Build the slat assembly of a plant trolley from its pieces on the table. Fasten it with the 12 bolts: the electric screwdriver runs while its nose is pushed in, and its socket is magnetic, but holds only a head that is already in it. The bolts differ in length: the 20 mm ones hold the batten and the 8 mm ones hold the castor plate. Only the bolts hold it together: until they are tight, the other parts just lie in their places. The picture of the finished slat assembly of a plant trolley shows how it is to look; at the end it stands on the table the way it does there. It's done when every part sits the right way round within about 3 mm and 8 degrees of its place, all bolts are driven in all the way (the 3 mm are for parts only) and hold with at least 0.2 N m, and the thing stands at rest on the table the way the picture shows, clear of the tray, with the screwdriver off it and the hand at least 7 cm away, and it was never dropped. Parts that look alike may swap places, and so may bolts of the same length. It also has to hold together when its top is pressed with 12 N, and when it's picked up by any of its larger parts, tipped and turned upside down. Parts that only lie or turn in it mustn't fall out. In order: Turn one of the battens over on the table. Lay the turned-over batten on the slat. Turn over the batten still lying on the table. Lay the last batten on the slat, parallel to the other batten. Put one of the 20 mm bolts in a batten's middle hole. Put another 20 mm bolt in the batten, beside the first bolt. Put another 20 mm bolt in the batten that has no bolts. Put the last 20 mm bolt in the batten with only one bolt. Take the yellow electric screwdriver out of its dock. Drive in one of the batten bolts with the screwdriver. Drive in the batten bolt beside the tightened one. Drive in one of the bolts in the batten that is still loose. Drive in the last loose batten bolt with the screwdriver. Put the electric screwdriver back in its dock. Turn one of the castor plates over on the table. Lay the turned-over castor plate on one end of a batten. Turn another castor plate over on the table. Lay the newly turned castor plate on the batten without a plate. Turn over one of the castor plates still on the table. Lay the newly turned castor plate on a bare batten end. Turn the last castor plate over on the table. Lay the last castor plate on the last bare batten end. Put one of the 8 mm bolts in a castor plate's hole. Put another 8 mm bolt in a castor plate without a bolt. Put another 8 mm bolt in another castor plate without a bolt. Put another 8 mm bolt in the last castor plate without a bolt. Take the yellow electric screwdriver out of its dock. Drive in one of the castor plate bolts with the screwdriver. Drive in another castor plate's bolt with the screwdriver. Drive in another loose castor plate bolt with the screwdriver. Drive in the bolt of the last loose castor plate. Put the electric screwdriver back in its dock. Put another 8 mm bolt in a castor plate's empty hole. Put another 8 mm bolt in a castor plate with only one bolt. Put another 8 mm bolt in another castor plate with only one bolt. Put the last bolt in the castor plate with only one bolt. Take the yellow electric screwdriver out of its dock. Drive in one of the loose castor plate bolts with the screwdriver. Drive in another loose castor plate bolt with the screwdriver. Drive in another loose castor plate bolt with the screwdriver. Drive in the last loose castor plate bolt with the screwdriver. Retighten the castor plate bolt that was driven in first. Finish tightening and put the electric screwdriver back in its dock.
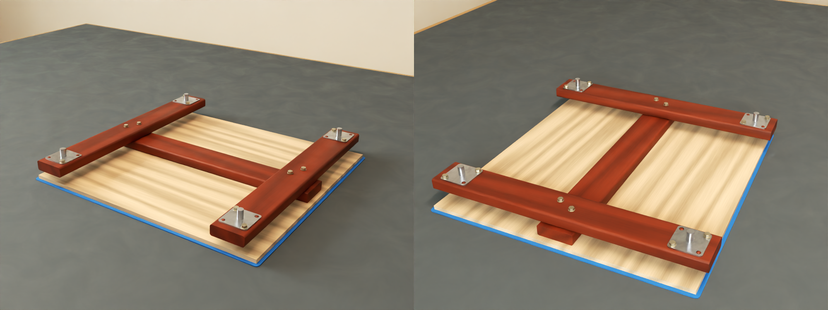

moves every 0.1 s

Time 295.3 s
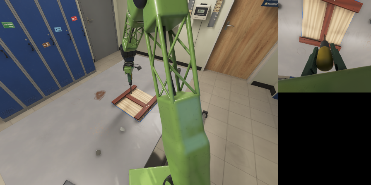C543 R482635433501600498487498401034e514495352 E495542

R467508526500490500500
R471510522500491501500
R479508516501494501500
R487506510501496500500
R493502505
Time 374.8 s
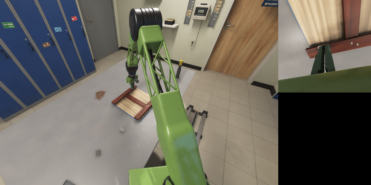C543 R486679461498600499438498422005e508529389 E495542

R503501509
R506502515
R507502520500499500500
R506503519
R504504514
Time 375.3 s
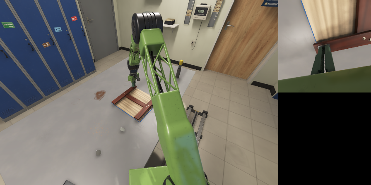C543 R488680469498600498439497421005e510533394 E495542

R502504508501499500500
R501504503
R500505500
R500504500
R500503500
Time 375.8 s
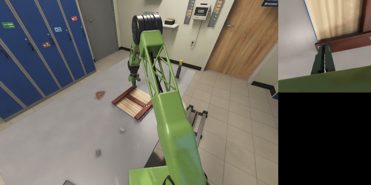C543 R489683471498600499440498420005e510535395 E495542

R500504500
R500504500
hold
hold
hold
hold
hold
R500503500
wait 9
R500504500
R500504499
R499503499
R499503500
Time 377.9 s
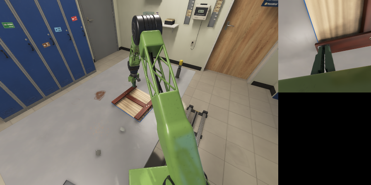C543 R489683471499600499440499420005e510536395 E495542

R499504501
R500504501
R500503501500500500500
hold
R501503501
hold
R502504500
R501504499
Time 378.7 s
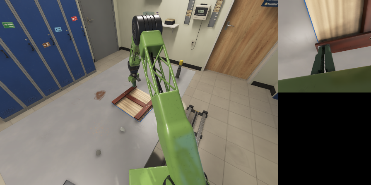C543 R489683471499600499440498420005e510536396 E495542

R501503498
R500503498
R499503499
R500503499
R501503499
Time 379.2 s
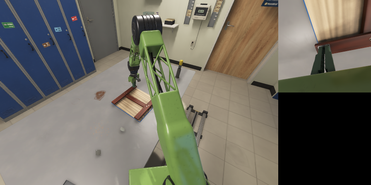C543 R489683471499600499440499420005e510536395 E495542

R500504499
R500504500
hold
R500504500500499501500
hold
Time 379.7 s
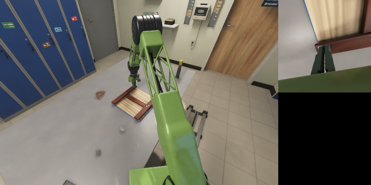C543 R489683471499600499440499420005e510536396 E495542

hold
hold
R500503500
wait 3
R500503499
hold
R500504500
R499504500
R499503500
R500503501
hold
R501504501500500500500
hold
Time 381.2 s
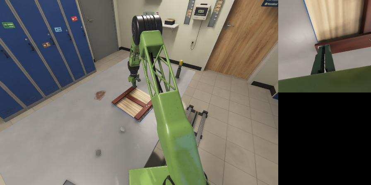C543 R489683471499600499440499420005e510536396 E495542

R501503501
R502503500
R502503499
hold
R501504498
hold
R501503497
R500503497
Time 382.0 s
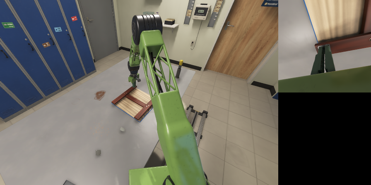C543 R489683470499600500440499420005e510535395 E495542

R500503498
R499504499
R499504500
R499503501
R499503502
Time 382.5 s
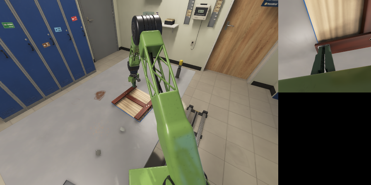C543 R489683471499600499440499420005e510536396 E495542

hold
R500504501
R500500500500500500500
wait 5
R500502500
R499503500
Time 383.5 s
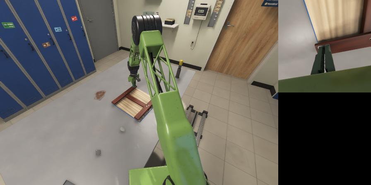C543 R489683471499600499440499420005e510536396 E495542

R499504500
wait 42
R499502500
R499501500
hold
R500501500500500500514
R500501500500500500508
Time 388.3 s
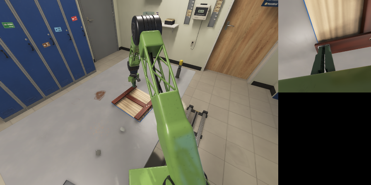C543 R489683471500600499440499420006e510536395 E495542

hold
R500503501
R500502500500500501507
R500497501
R501489500500500500515
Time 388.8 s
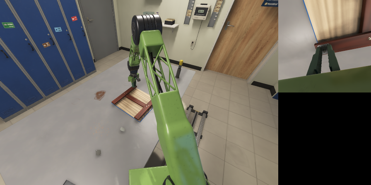C543 R489682470499600499440498420019e510535395 E495542

R507483501
R516479502500500500506
R528482504
R537489504500500500508
R542495504
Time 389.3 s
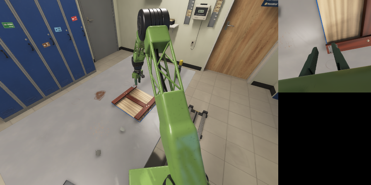C543 R501674472499600499440499420044e518529392 E495542

R543498505500500500508
R544503506
R545506506
R546509506
R545511506500500500500
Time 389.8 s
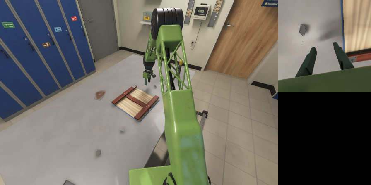C543 R525675475499600499440498420052e534530395 E495542

R540514506
R534515505500500500505
R526513504
R518509502
R509505501500500500497
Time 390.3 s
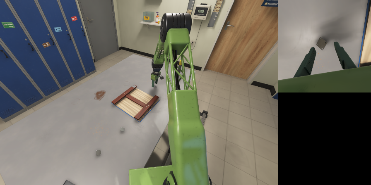C543 R542682477498600499440498420057e545534400 E495542

R503502500
hold
hold
hold
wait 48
R500499500500496499500
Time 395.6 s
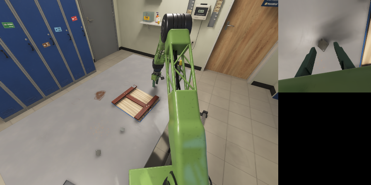C543 R543683477498600498440498420054e545535400 E495542

R500497500500489498500
R499496500499482497500
R499495500498476496500
R499494500498473496500
R500494499498472496500
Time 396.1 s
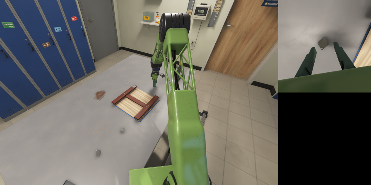C543 R543680477505600497473498404054e542534399 E495542

R501495500497472495500
R501496500497472495500
R500497500496472495500
R499497499496472495504
R499498500495472495500
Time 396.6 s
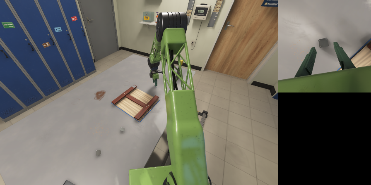C543 R542678477515599496522493403054e538533399 E495542

R501497500495472495500
R500498500494473495500
R500498499494473495500
R499499500493473495500
R500500501493473495500
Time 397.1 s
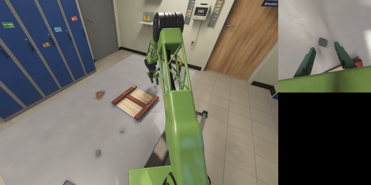C543 R542677477527596496571478433058e534534399 E495542

R500500501492473494503
R500499500492473494500
R499500500492473495500
R500500499491474495496
R500500500490474494500
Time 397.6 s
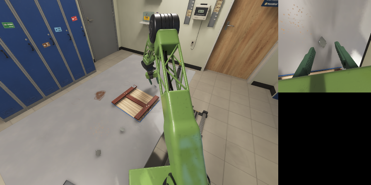C543 R542677477538593498591462482059e530535399 E495542

R500501500490474494500
R500501500490474494500
R500501500489474494500
R500501500488475493500
R500501500488475493500
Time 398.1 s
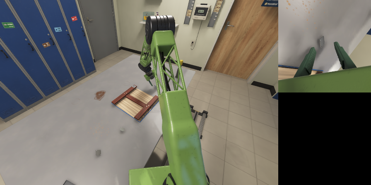C543 R542678476549587501581454536057e525537400 E495542

R500502500488475494500
R500502500488475493500
R499502501487475493500
R498503501486476493500
R500503501486477492500
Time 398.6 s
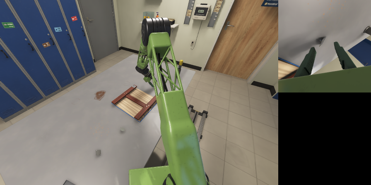C543 R541679476558581506547461579057e521539401 E495542

R500504501486476492500
R500504500485476493500
R500505500485477492500
R499506501485478492500
R499506501486479492500
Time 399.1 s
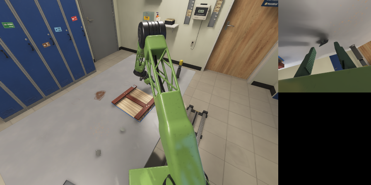C543 R542682477566575511501484599057e517543403 E495542

R500504501488483493500
R500503500491488495500
R500502500495493498500
hold
hold
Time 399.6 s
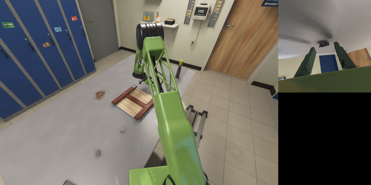C543 R542683477568571515480499598057e515545403 E495542

hold
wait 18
R500501500500500500492
R501504500
R502508500500499499495
R503508500
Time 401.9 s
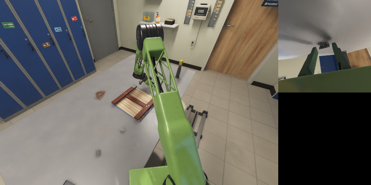C543 R542685477569571515480499598045e515546404 E495542

R503506501500500500496
R503504501
R503503501
R502501500
hold
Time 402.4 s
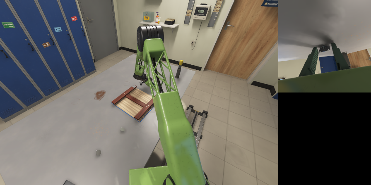C543 R544687477569571515480499598041e516548405 E495542

hold
hold
hold
hold
R500500500500500500490
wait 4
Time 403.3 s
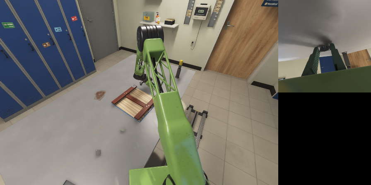C543 R544687477569571515480499598033e516548405 E495542

R500497500
R500491500
R500487500
R500487500
R500492500
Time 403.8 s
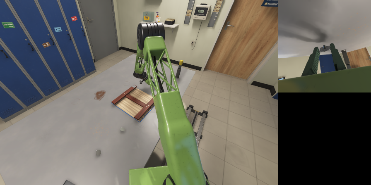C543 R544682477569571515480499598033e516544403 E495542

hold
hold
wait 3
R500500500500500501500
R499499500498500507500
R497499499497499513500
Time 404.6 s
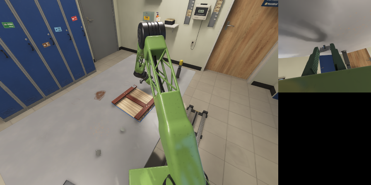C543 R543682477567573515480499598033e518543402 E495542

R496498499496499519500
R494498498494499523500
R495498499495499521500
R496499500496499517500
R496500499496499515500
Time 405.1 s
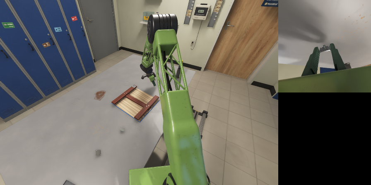C543 R541681476535593508478500598033e529535399 E495542

R497500499496499514500
R497500499497499514500
R497501498497500515500
R497500498496500515500
R496500499496499514500
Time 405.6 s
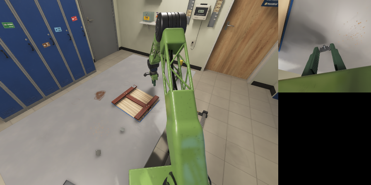C543 R539681476509600501477501597033e539534399 E495542

R496500499497499514500
R495499498497499515500
R496499498496499515500
R496500499496499515500
R495501498495499520500
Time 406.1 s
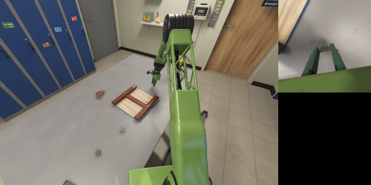C543 R537680475482598495474501597033e548536401 E495542

R493500497493499526500
R493501498493499527500
R494501498494499526500
R496500498495499521500
R497500499496499515500
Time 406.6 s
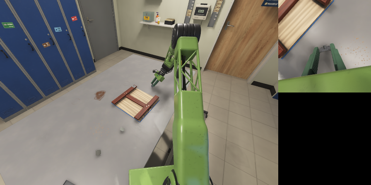C543 R535681474441579484472499596033e563547408 E495542

R497500499498499508500
R500501499499500503500
hold
hold
hold
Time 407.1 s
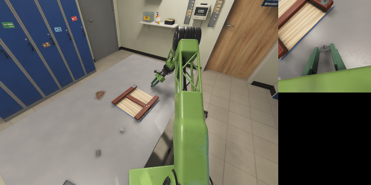C543 R534681474436575482472499596033e565550409 E495542

R500501500
R501505500
R502509501
R504508501
R505504501
